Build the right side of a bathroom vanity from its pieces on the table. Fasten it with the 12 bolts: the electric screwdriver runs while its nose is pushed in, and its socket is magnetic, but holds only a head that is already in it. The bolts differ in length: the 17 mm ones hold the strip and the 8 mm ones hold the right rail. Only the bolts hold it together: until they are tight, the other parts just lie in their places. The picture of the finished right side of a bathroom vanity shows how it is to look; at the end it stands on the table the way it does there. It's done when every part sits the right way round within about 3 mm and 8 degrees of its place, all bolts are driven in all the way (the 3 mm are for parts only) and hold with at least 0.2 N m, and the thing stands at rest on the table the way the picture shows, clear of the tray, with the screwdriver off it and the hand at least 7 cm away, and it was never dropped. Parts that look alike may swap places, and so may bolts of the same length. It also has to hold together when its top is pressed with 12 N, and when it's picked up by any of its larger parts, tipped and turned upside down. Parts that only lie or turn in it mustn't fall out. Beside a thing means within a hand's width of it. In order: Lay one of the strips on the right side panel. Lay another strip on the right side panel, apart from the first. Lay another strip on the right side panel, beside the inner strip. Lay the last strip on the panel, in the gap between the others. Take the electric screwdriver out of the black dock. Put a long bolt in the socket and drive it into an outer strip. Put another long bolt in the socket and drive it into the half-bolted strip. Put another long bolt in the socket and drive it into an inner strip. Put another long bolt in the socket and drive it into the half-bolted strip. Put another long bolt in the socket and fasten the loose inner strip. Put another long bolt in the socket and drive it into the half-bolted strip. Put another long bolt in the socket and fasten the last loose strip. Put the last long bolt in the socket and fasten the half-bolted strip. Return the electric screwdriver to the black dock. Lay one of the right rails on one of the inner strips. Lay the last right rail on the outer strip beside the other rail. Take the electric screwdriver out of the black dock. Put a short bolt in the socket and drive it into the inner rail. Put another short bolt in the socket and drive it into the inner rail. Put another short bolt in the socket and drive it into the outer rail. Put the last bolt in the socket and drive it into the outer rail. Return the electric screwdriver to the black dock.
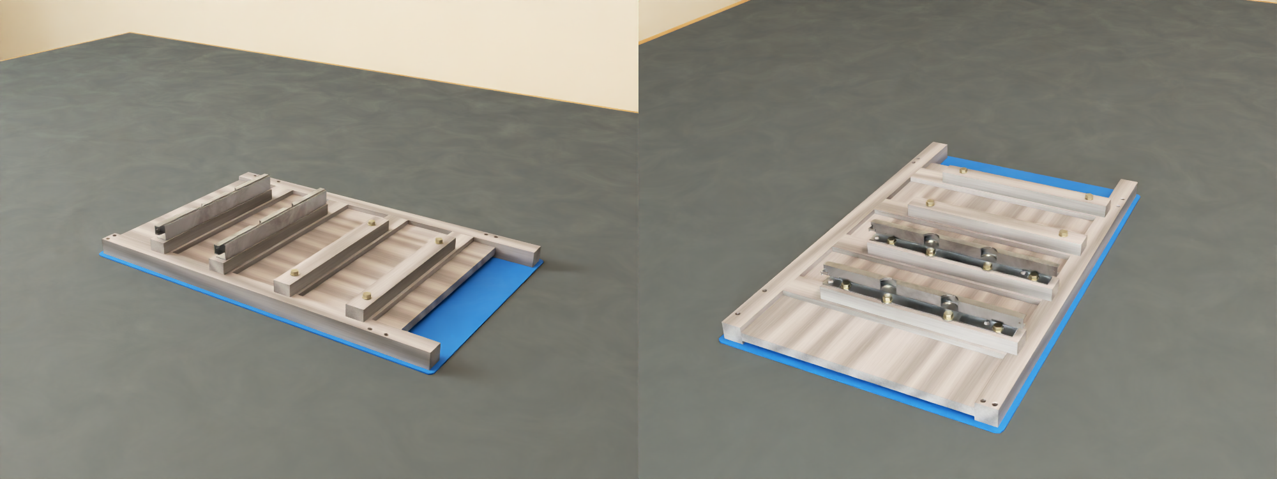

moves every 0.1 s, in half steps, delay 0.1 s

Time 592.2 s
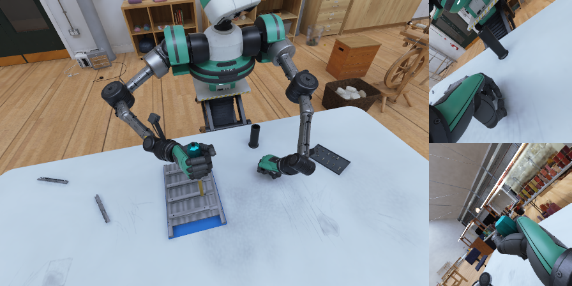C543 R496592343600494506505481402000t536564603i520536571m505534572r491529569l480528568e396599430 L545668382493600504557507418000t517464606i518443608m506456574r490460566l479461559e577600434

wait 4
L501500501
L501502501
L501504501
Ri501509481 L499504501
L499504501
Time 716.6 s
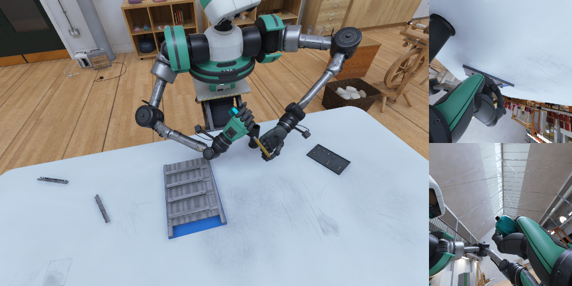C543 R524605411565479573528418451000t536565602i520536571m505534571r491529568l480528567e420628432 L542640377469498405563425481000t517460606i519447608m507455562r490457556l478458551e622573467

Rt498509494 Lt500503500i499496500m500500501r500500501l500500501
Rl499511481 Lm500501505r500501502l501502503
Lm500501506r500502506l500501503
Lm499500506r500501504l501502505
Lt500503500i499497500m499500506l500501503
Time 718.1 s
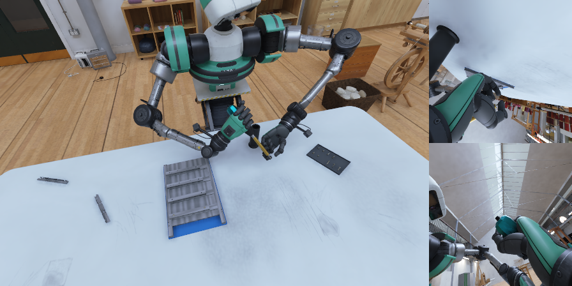C543 R522603412565479573528418451000t536566601i520536571m506534571r491529568l480528567e418627432 L546642381468498405563425481005t517467606i518438608m506457574r490460565l478461560e624576472

R471492484506506505500 L530500512507500498500
R466496472509510508500i502509482r499511483 L540486499515500495500i500502499
R460498463512512511500 L549476488525502493500t501497499i501504498m500500499r500500499l501500499
R456498459515514511500 L557470482532502492500t501494497i501506497m500500497r500500497l501500497e502462513
R454498455515514511500 L561468478535502489500t501493497i501506497e500476508
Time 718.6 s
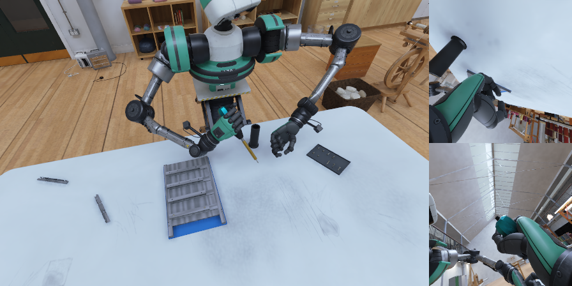C543 R514602405572477565529424441000t536566601i520536571m506534571r491529568l480528567e410623435 L556640382468512406560426470002t517466606i518440607m506457574r490460565l479461559e627574479

R456496454513514512500t498507496 L564466475536500487500m500500497r500500497
R456496454515514514500l499511481 L564468475536500487500t500497499i500503499m500500497r500500497l500500498
R456494454516514512500 L561466472536500490500t500499500i500501500m500500497l501500498
R456494454515514511500 L558464472536502490500t499505503i499496503m500500499r500500499l501500500
R454496452513516512500 L560466474536502490500t499504503i499497503m500500503r500500503l500500502
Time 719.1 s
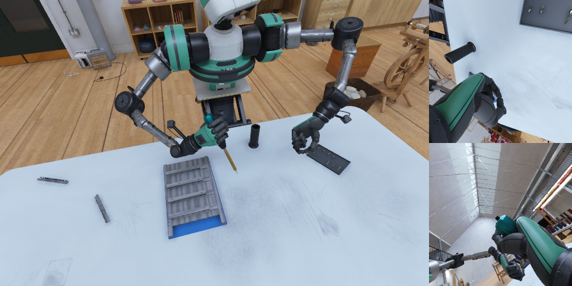C543 R504601394581476553528436429000t536566601i520536571m506534571r491529568l480528567e399616439 L571634377469541414553432449000t518460603i519446605m506457569r490460561l479460555e626568478

R453496454513516512500 L560468477535500489500m500500503
R453494454516514512500 L560474482535500489500
R454494455516514512500 L558486491535502489500m500500502r500500502l500500502
R454496455516514512500 L554500504535502489500m500500502r500500502
R454500455513516512500 L550516519535500489500m500500502
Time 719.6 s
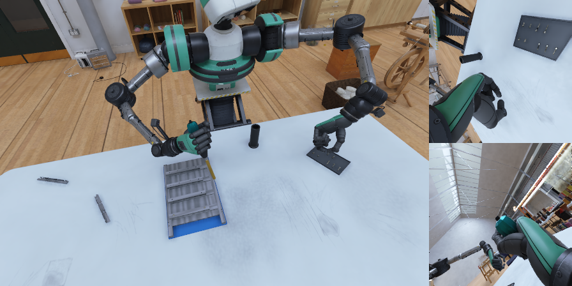C543 R491600379590479537523451416000t536566601i520536571m506534571r491529568l480528567e391607443 L588629373473570434546449427000t517464606i518442608m506457572r490460564l479461558e620562467

R456500454513516512500t498507496 L546528532536500487500m500499502l500500501
R456498454515514514500l498511481 L547536541536502487500e488514475
R457496452516514512500 L545538542535502489500
R456496451516516512500 L547540544535500489500
R456490454515516514500t497507496 L544538541535500489500e486524474
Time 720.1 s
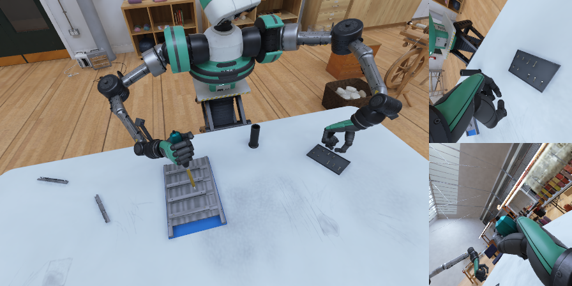C543 R479601366596484522516466407000t537565602i520536571m506534571r491529568l480528567e386600445 L601638383481589460541470414000t517464606i518442608m506456574r490460566l479461559e617564460

R453492456515514514500i502509483 L544540544535502489500
R455494458513514512500 L543542545535502489500
R460500458513514512500 L543540545535502489500
R469512466512512511500 L540542542535502489500
R482524478507506507500 L538546535531502490500
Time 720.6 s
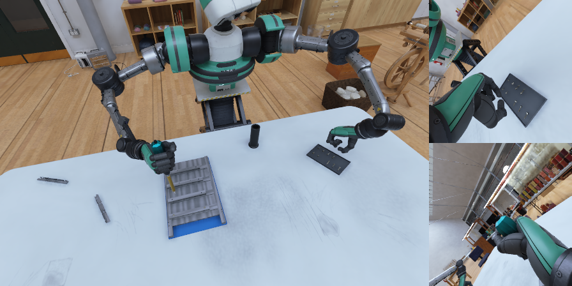C543 R469601355599491509507478403000t536565602i520536571m506534571r491529568l480528567e383592446 L611648394488598487538492408000t517464606i518442608m506456574r490460566l479461559e613571453

R493532490 L531548526524500492500
R499528499500502503500 L519546515514500494500
R499520501 L507536507
R500508503 L502520504
R500500503500500503500
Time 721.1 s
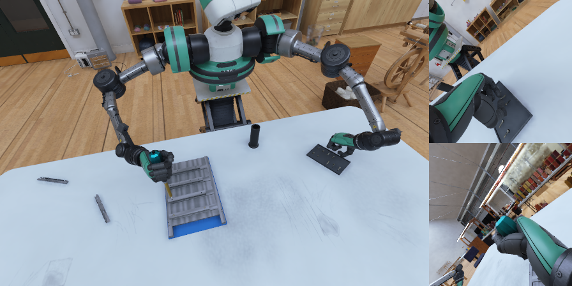C543 R466608352600494506504482402000t536565602i520536571m506534571r491529568l480528567e384594446 L618659401494600505537507407000t517464606i518442608m506456574r490460566l479461559e607581446

Rl499511480 L500498500
hold
hold
hold
hold
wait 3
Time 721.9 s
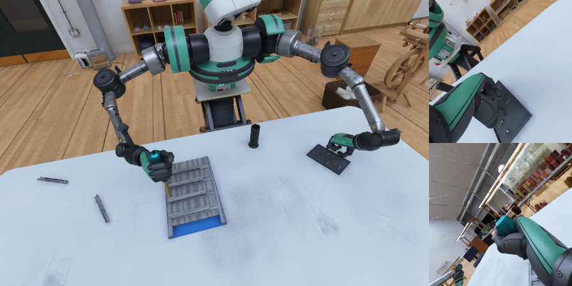C543 R466608352600494506504482402000t536565602i520536571m506534571r491529568l480528567e384594446 L618660401494600504537506407000t517464606i518442608m506456574r490460566l479461559e606581446

Rt498507496
hold
hold
hold
hold
Ri501509483l498511481
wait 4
Rl499511481
hold
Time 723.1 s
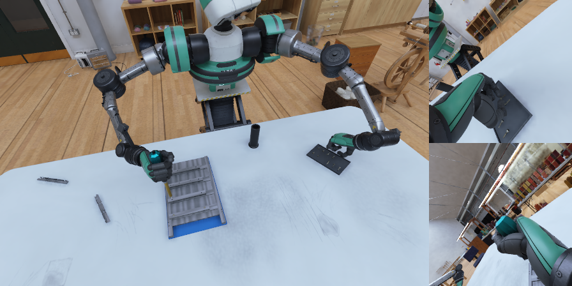C543 R466608352600494506504482402000t536565602i519536571m506534571r491529568l480528567e384594446 L618660401494600504537506407000t517464606i518442608m506456574r490460566l479461559e606581446

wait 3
Ri502509483
hold
R500502500
R500504500
R499506501
R500506503t497507495
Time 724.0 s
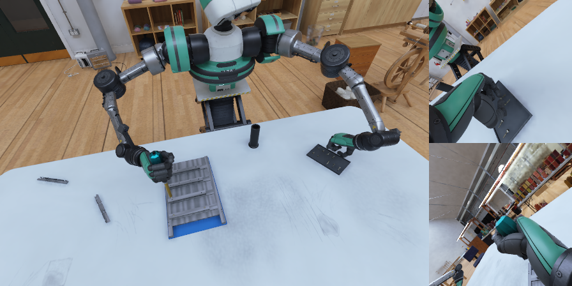C543 R466608352600494506505482402000t537565602i520536571m506534571r491529568l480528567e384595446 L618660401494600504537506407000t517464606i518442608m506456574r490460566l479461559e606581446

R500506503
R501504501
R500506500
R500508500
R499510501
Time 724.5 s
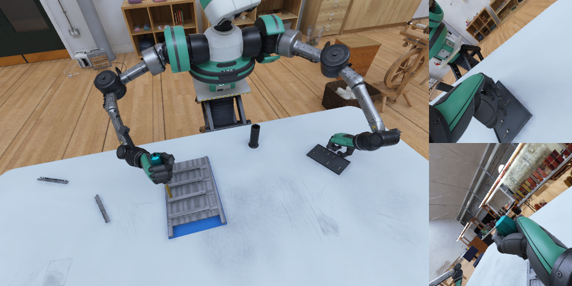C543 R466611352600494506504482402000t536566601i520536571m506534571r491529568l480528567e385596445 L618660401494600504537506407000t517464606i518442608m506456574r490460566l479461559e606581446

R500510503
R501510501
R501508501l498511481
R500498500
hold
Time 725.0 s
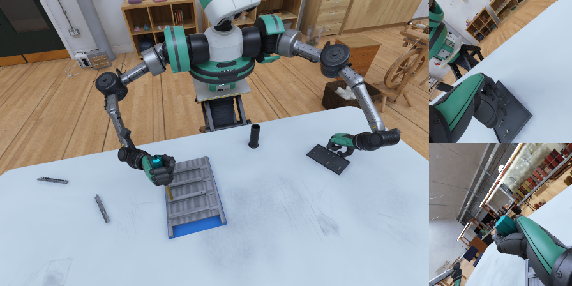C543 R466613352600494506504482402000t536566601i520536571m506534571r491529568l480528567e385597445 L618660401494600504537506407000t517464606i518442608m506456574r490460566l479461559e606581446

hold
hold
hold
hold
Rl499511481
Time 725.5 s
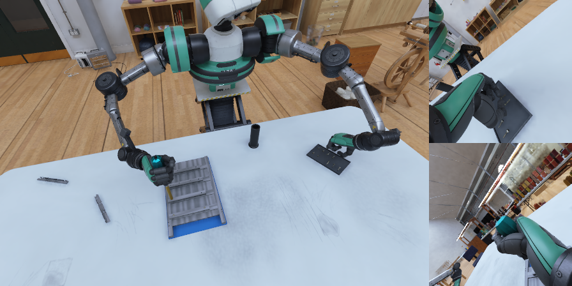C543 R466613352600494506504482402000t536565601i520536571m506534571r491529568l480528567e385597445 L618660401494600504537506407000t517464606i518442608m506456574r490460566l479461559e606581446

Rm499511484
hold
hold
hold
hold
Rt498507496
hold
hold
hold
hold
hold
Rl498511481
Rm500510484
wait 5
Rl499511481
hold
hold
hold
hold
R499500501
R499504501
R501508501
R501510501
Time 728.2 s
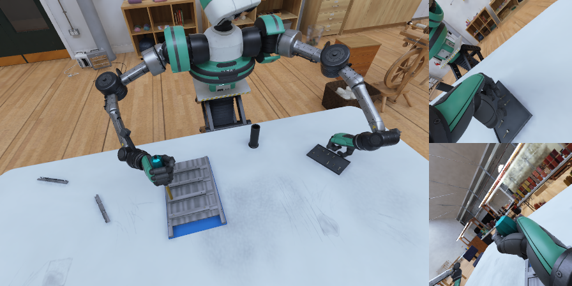C543 R466613352600494506504482402000t536565602i520536571m505534571r491529568l480528567e385597445 L618660401494600504537506407000t517464606i518442608m506456574r490460566l479461559e606581446

Rt497508496
R501508499
R503510500
R503510500
Rr498511483
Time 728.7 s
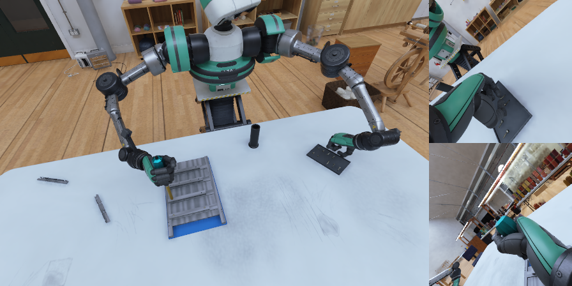C543 R466614352600495505505482402000t536565603i520536571m505534571r491529568l480528567e385597445 L618660401494600504537506407000t517464606i518442608m506456574r490460566l479461559e606581446

hold
Rl498511481
hold
hold
Rt498508494
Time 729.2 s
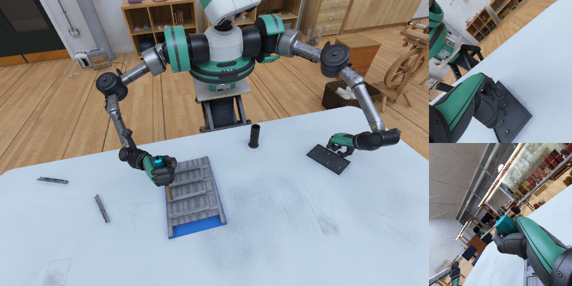C543 R467614352600496506505482402000t536565603i520536571m505534571r491529568l480528567e385597445 L618660401494600504537506407000t517464606i518442608m506456574r490460566l479461559e606581446

R500508500
R500510500
hold
hold
R500510500m500511484r499511483
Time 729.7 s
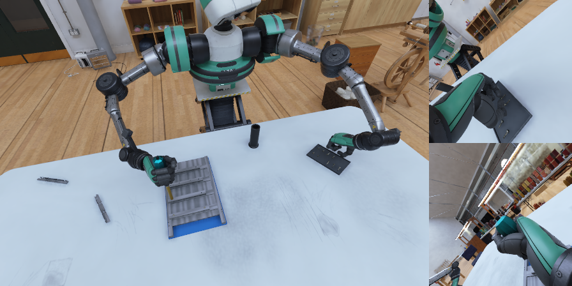C543 R467615352600496506505482402000t537566601i520536571m505534571r491529568l480528567e385598445 L618660401494600504537506407000t517464606i518442608m506456574r490460566l479461559e606581446

hold
Rl499511481
hold
R499510499t497507496i501509483
hold
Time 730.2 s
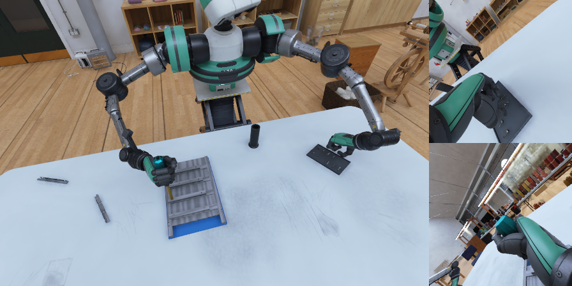C543 R467615352600496506505482402000t537566601i520536571m506534571r491529568l480528567e385598445 L618660401494600504537506407000t517464606i518442608m506456574r490460566l479461559e606581446

hold
hold
R500510500
hold
hold
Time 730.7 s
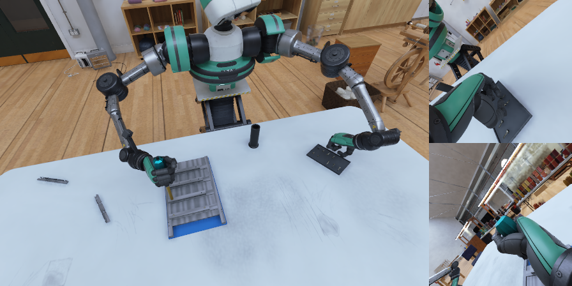C543 R467615352600496506505482402000t536566602i520536571m506534571r491529568l480528567e386598445 L618660401494600504537506407000t517464606i518442608m506456574r490460566l479461559e606581446

Rl498511481
R499510499
hold
Rr498511483
hold
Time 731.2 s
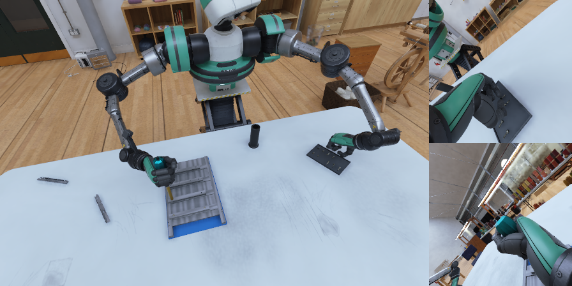C543 R467615352600496506505482402000t536565602i520536571m506534571r491529568l480528567e386598445 L618660401494600504537506407000t517464606i518442608m506456574r490460566l479461559e606581446

R500510500
hold
hold
hold
R499510499
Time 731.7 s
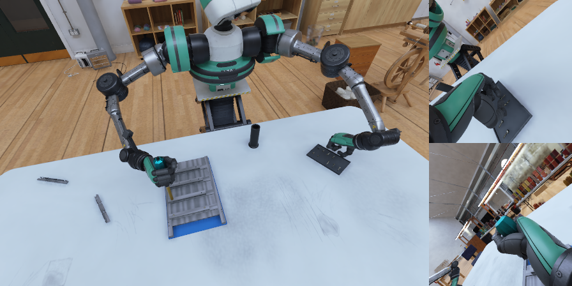C543 R467615352600496506505482402000t536565602i520536571m506534571r491529568l480528567e386598445 L618660401494600504537506407000t517464606i518442608m506456574r490460566l479461559e606581446

hold
L499510499
Ri502509483 L497522497
R501510499 L497528497503500500500
L500524497
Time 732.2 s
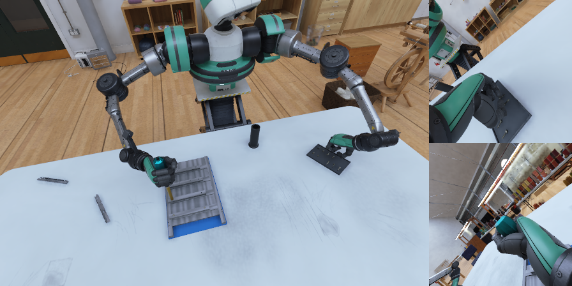C543 R467616352600496506505482402000t536565602i520536571m506534571r491529568l480528567e386598445 L618662401494600504537506407000t517464606i518442608m506456574r490460566l479461559e606582446

R499510499r499511483 L499520499
Rl499511481 L499516499
hold
hold
R500510500
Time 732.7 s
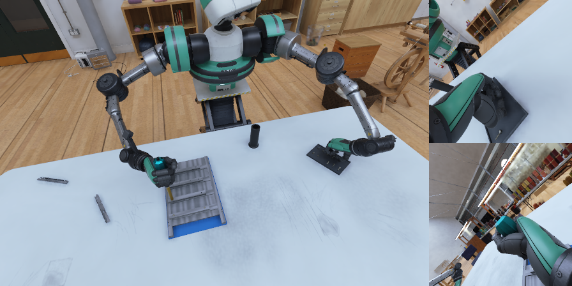C543 R467616352600496506505482402000t536565602i520536571m506534571r491529568l480528567e386598445 L618667401494600505537507408000t517464606i518442608m506456574r490460566l479461559e603587444

hold
hold
hold
R499510499
Rl498511481
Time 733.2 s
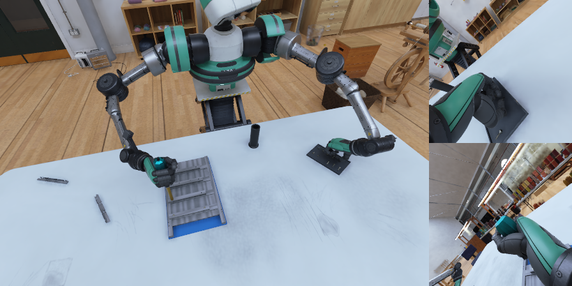C543 R467616352600496506505482402000t536565602i520536571m506534571r491529568l480528567e386598445 L618667401494600505537507407000t517464606i518442608m506456574r490460566l479461559e603587444

Rm499511484
Rr498511483 L499502499
hold
Rt498507496 L500504497
L500504497
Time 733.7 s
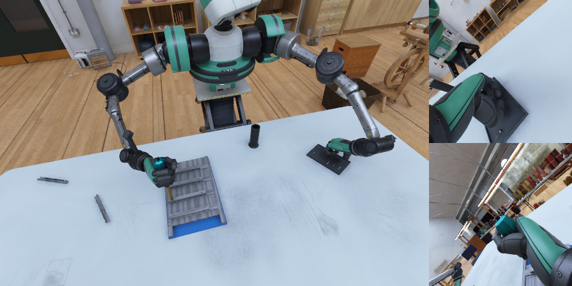C543 R467616352600496506505482402000t536565602i520536571m505534571r491529568l480528567e386598445 L618667401494600505537507407000t517464606i518442608m506456574r490460566l479461559e603587444

L499504499
L500504500
L500504500t500497500i500504500
Lt500496500i500505500
Lt500496500
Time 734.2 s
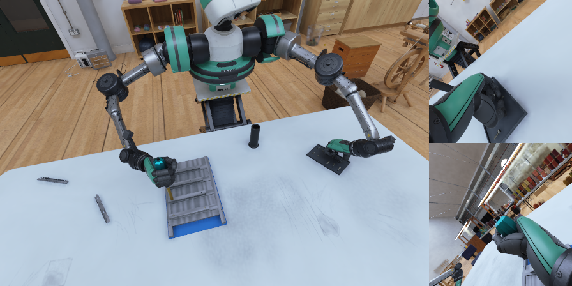C543 R467616352600496506505482402000t537565602i520536571m505534571r491529568l480528567e386598445 L618668401494600505537507408000t517463606i518443608m506456574r490460566l479461559e602588444

L499502499t500496500i500504500
Lt500497500
L500504500t500500499i500502499
L501506499t501498497i501504497m500500497r500500498l500500498
Lr500500497
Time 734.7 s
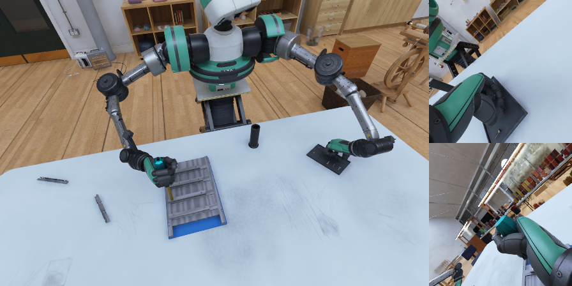C543 R467616352600496506505482402000t537565602i520536571m505534571r491529568l480528567e386598445 L618668401494600505537507407000t517460607i519447609m506456574r490460566l479461559e602588444

Lt501496498i501504498m500500497l501500497
Lt500496499m500500497r500500497
Lm500500497r500500497l501499498
Lm500500497l500500498
Lm500500497r500500497l500500498
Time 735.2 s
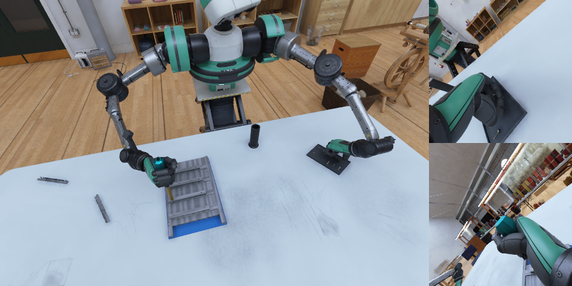C543 R467616352600496506505482402000t537565602i520536571m505534571r491529568l480528567e386598445 L618668401494600505537507408000t518460606i519447607m507456570r490460562l479461556e602588443

Rm500511484 Lm500500497r500499498l500500498
Rt497507496r499511483 Lm500500497r500499498l500499498
Lm500499498e512520514
Ri501509483 Lr500499499l500499499
hold
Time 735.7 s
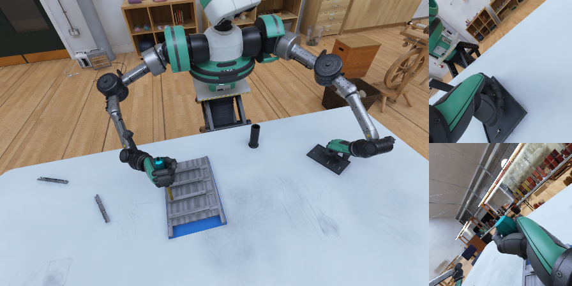C543 R467616352600496506505482402000t536565602i520536571m506534571r491529568l480528567e386598445 L618668401494600505537507407000t518460606i519447607m507456565r490459558l479459553e603590444

Lr499499499
Lr499499499
L500504500
hold
hold
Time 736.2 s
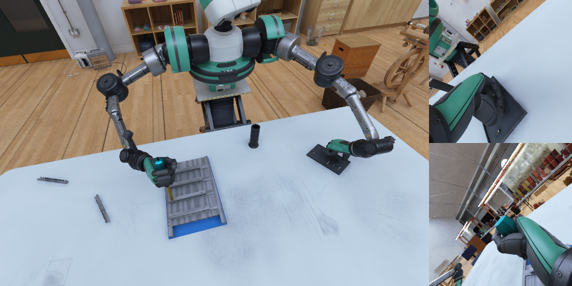C543 R467616352600496506505482402000t536565602i520536571m506534571r491529568l480528567e386598445 L618668401494600505537507408000t517460606i519447608m507455565r490458557l478459553e603591445

hold
Lt501497499
hold
Rl499511482
hold
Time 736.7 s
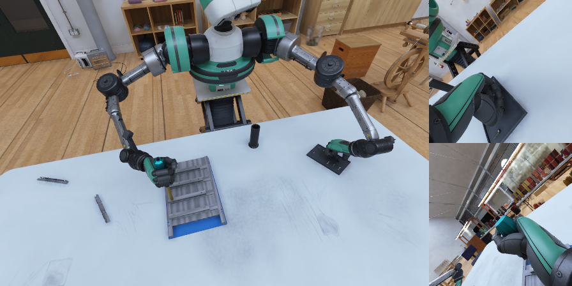C543 R467616352600496506505482402000t536565602i520536571m506534571r491529568l480528567e386598445 L618668401494600505537507408000t518460606i519447608m507455565r490458557l478459553e603591445

hold
hold
Rr498511483
hold
hold
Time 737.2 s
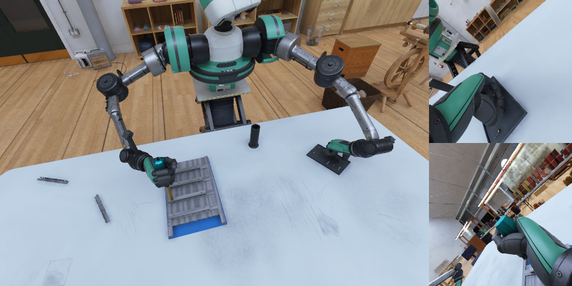C543 R467616352600496506505482402000t536565602i520536571m506534571r491529568l480528567e386598445 L618668401494600505537507408000t518460606i519447608m507455565r490458557l478459553e603591445

hold
hold
Rl498511481
Ri502509483
hold
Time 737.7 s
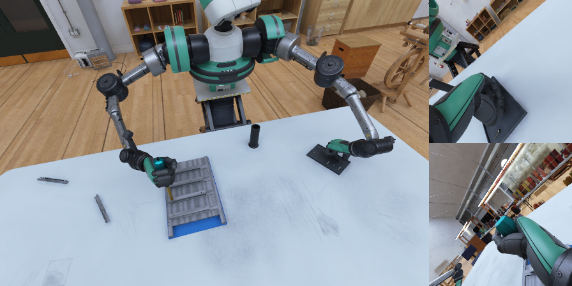C543 R467616352600496506505482402000t536565602i520536571m506534571r491529568l480528567e386598445 L618668401494600505537507408000t518460606i519447608m507455565r490458557l478459553e603591445

Rt498507496
hold
hold
hold
hold
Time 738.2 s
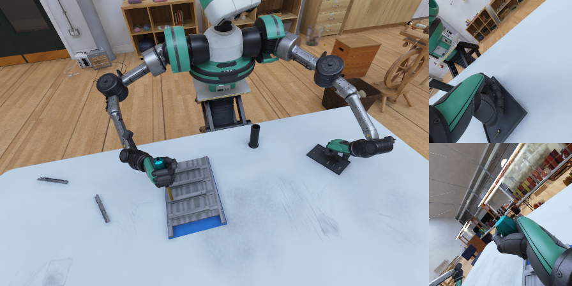C543 R467616352600496506505482402000t536565602i520536571m506534571r491529568l480528567e386598445 L618668401494600505537507408000t518460606i519447608m507455565r490458557l478459553e603591445

hold
hold
hold
hold
hold
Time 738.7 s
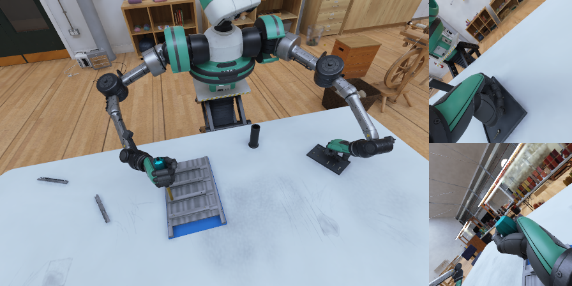C543 R467616352600496506505482402000t537565602i520536571m506534571r491529568l480528567e386598445 L618668401494600505537507408000t518460606i519447608m507455565r490458557l478459553e603591445

hold
hold
hold
Rt497507495
Rr499511484
hold
hold
hold
Rm499511484
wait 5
R499506499t498506497 L501496499i500503499
R497502500r498511483 L501484499
R497496500 L500470500m500500501r500500501
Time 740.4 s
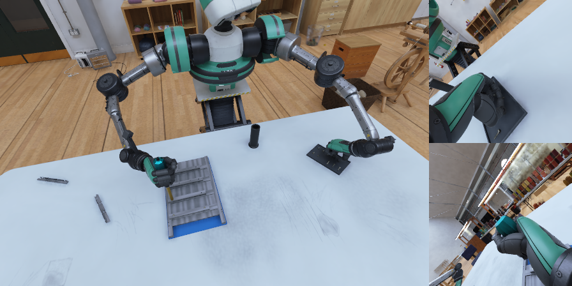C543 R467616352600496506505482402000t536565602i520536571m505534571r491529568l480528567e386598445 L618668401494600505537507407000t518460606i519447608m507455565r490458557l478459553e604590445

R496490502 L499460501
R496484502 L490454499496502504500l500500501
R497478500 L474454495493506510500t501498499m500501501r500500501
R500462500 L457464490492514517500
R506454503 L441480487490518523500l501501501
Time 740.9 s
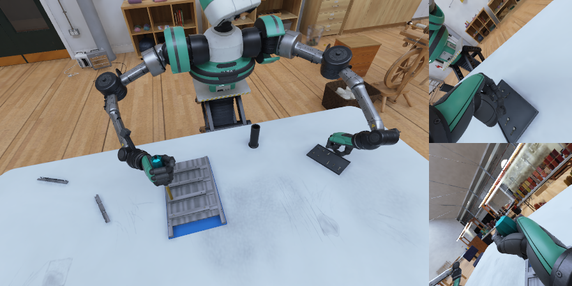C543 R466612352600494506504482402000t536565602i520536571m505534571r491529568l480528567e385597445 L614657400490599502534505406000t518460606i519447608m507456566r490458559l478459553e609583449

R522458520494492497500 L434488483490520526500m500500501
R538470544486484492500 L434492483488522527500
R553484563480478489500t498507496m500511484 L434492483488522527500
R561490573478474488500 L434490483485520527500
R565494577477474487500 L436488481485520527500
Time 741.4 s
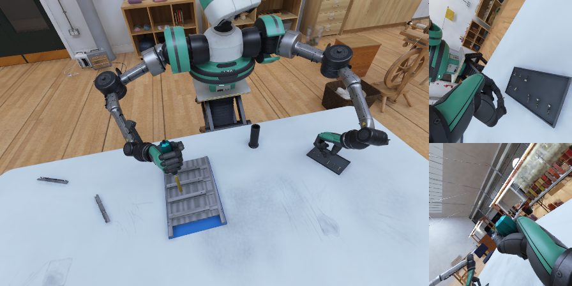C543 R475604362598489518514472405000t537565602i520536571m505534571r491529568l480528567e385596446 L596654395467594496515501401000t518460606i519447608m507456567r490458559l479460554e609582449

R562492577475474485500r499511483 L436490481487522526500
R564492575477472487500 L433490481488522527500e482500484
R565492574477472487500i501509483 L433490481488522527500
R566492573476474488500 L434488480487520526500
R565494571476474488500 L431490480487520526500t500498499
